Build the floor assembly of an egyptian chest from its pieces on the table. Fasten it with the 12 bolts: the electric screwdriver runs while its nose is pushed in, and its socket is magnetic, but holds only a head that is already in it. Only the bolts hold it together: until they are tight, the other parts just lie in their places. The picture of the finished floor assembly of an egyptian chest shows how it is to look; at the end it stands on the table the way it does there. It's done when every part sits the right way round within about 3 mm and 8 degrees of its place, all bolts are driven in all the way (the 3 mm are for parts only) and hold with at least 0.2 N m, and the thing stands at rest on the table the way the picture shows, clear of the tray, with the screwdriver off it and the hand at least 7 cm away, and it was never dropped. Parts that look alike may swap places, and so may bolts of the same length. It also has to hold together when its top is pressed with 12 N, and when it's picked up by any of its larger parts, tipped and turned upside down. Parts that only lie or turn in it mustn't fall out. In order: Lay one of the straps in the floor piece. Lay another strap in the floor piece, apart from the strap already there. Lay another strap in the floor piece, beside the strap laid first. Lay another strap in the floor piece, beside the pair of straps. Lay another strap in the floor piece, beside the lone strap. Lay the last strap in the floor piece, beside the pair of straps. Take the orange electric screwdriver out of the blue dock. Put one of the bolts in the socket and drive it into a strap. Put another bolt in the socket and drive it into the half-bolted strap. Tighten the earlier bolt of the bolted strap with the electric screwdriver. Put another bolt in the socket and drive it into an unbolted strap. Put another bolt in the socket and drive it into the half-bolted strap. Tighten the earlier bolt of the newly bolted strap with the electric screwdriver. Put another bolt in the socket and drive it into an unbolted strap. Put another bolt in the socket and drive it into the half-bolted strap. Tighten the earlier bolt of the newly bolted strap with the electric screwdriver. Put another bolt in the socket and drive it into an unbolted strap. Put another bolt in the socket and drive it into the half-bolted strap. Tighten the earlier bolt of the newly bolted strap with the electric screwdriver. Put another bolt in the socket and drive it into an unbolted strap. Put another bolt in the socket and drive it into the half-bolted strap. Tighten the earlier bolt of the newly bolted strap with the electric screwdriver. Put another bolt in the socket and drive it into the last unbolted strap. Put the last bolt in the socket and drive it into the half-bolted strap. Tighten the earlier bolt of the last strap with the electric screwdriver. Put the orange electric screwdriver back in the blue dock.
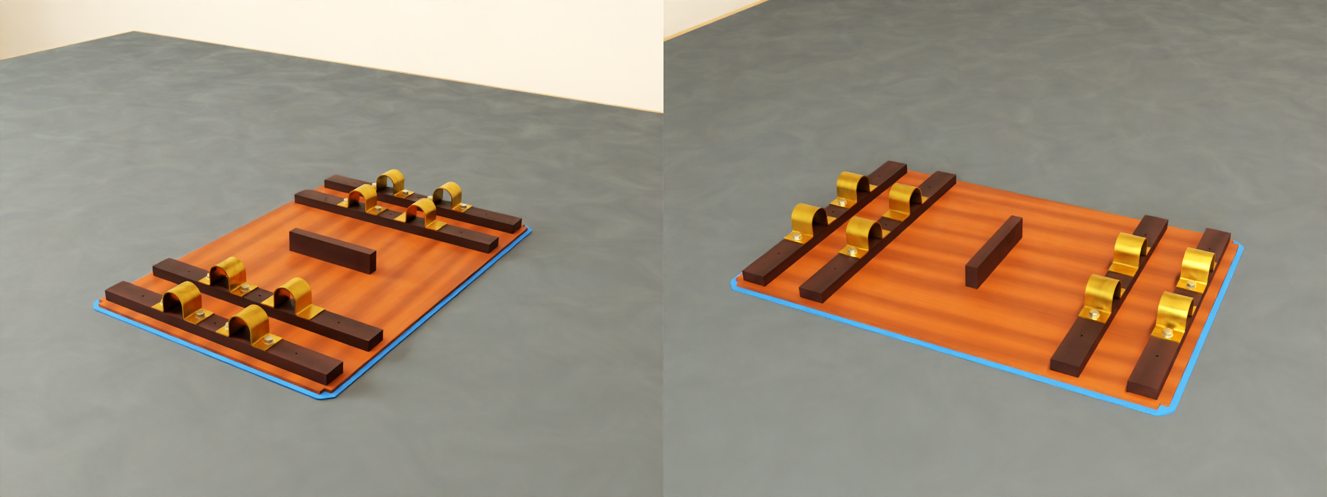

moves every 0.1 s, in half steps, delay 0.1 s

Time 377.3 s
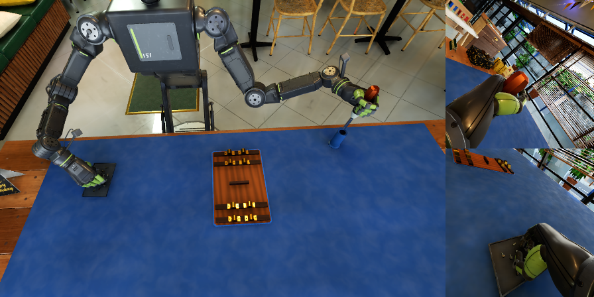C557 R372706349518597517569500428001t518535606i519559608m506543574r490540566l479539559e328662429 L613639366475498403403507525000t535435603i520463569m505464569r491468565l478470563e532672426

R499500501
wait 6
Lt499494496
R497500503 Lm501491487
R497502503
R499502501
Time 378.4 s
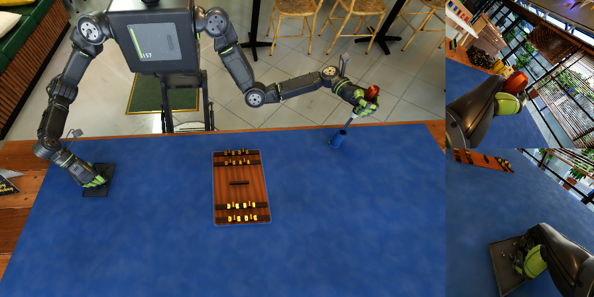C557 R372706349518597517569500428001t518535606i519559608m506543574r490540566l479539559e328662429 L613639366475498403403507525000t535435602i520463569m506464569r491468565l478470563e532672426

R499502501
R499502501
R499502501 Lm500491487
R499504501t499499500
hold
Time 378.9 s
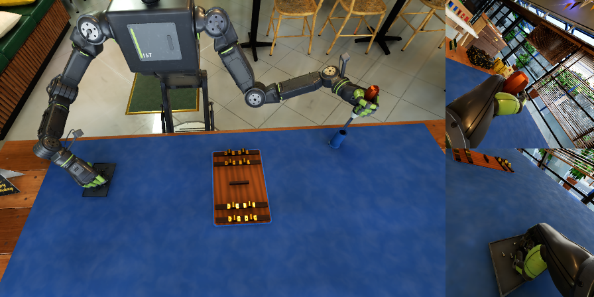C557 R372707349518597517569500428000t518535606i519559608m506543574r490540566l479539559e328663429 L613639366475498403403507525000t535435602i520463569m506464569r491468565l478470563e532672426

R499502501t499499501 Lt498494495
Ri499501501
Rt499504501i500496501 Lm499491487
R497502503t500504501
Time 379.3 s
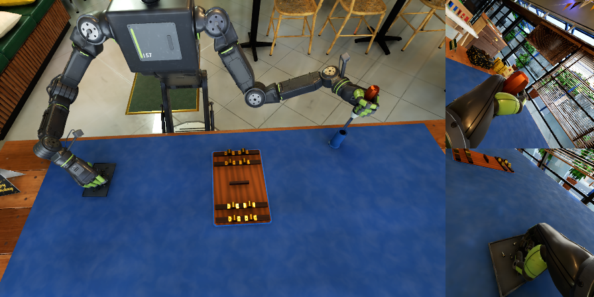C557 R372707349518597517569500428001t518535606i518558608m506543574r490540566l479539559e328663429 L613639366475498403403507525000t535434601i520463569m506464569r491468565l478470563e532672426

Ri501495500
Rt500502500i500495500 Lt499494497
Rt500503500i500496500 Li502491487
hold
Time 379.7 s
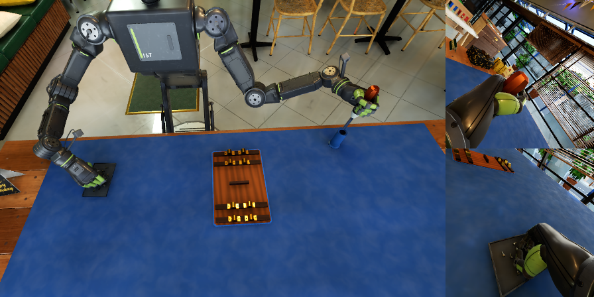C557 R372707349518597517569500428000t518539606i519553608m506543574r490540566l479539559e328663429 L613639366475498403403507525000t535434601i520463569m505464569r491468565l478470563e532672426

R497502503t500500499i500499499 Lt498494497
Rm500501498r500500498l500500499
R499502501l500500498 Li501491487
Rm500500497r500500497
